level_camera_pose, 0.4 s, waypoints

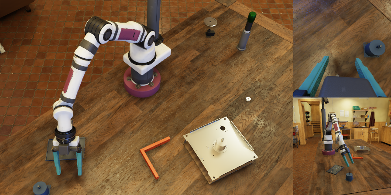R -256 1046 467, 0 88 -47, -100 1 3, 64. Camera 1880, 1 79 61, 100 -2 0
R436762367500588453400501503064

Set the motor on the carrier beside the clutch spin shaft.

R412766359489587451402500522064
